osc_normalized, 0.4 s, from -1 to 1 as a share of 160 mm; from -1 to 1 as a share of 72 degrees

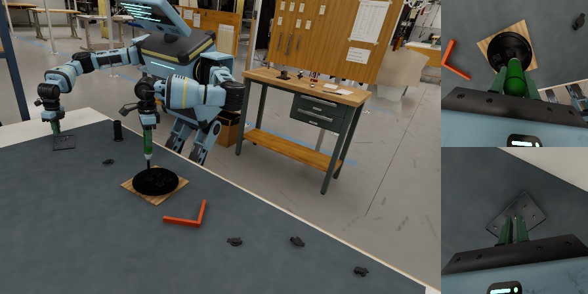R 584 -299 815, 0 -1 -100, -84 -55 0, 9. L 496 292 962, -1 -1 -100, -50 -86 1, 33. Base. Camera 1107 1060 1466, -73 -50 -47, -61 79 10

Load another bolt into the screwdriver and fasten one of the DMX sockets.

[0.000, 0.000, 0.000, 0.000, 0.000, 0.000, 0.83, -0.001, -0.005, 0.045, -0.002, 0.001, 0.032, 1.00, 0.000, 0.000, 0.000]
